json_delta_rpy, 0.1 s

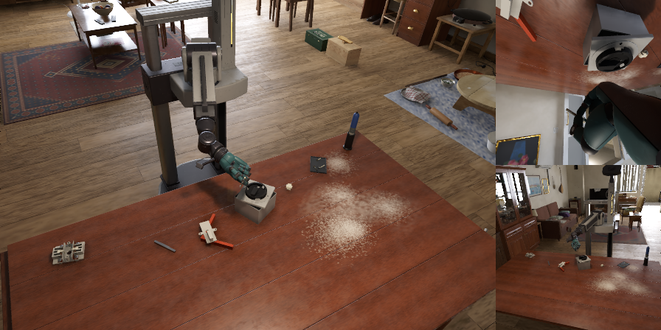R 734 -135 1004, 96 -1 27, 22 58 -78, 0, tips 18 41 103, 20 54 103, 7 33 75, -8 29 68, -17 31 60. Base. Camera 1560 -610 1919, -65 38 -66, 48 88 3

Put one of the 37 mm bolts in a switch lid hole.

{"arm": {"position": {"x": -0.4, "y": -3.0, "z": -3.3}, "rotation": {"roll": 1.1, "pitch": 0.5, "yaw": -0.6}}}
